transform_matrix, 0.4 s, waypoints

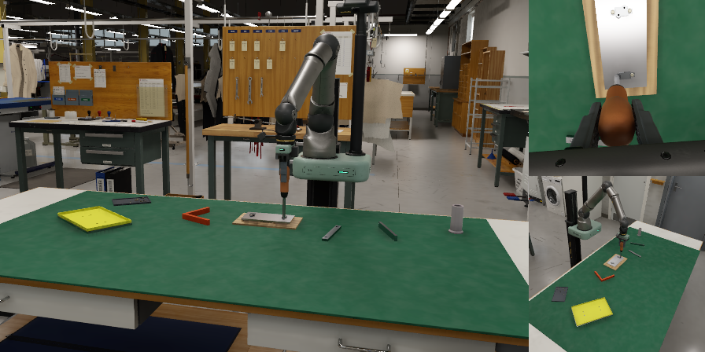R 537 -51 169, 1 1 -100, -100 0 -1, 34. Base. Camera 2296 300 532, -95 -23 -20, -24 97 1
matrix: 0.002 -1.000 0.011 0.537 -1.000 -0.002 0.005 -0.051 -0.005 -0.011 -1.000 0.169; gripper: 0.034
base: 0.000 0.000 0.000

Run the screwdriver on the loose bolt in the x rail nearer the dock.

matrix: -0.001 -1.000 0.004 0.535 -1.000 0.001 -0.005 -0.052 0.005 -0.004 -1.000 0.163; gripper: 0.000
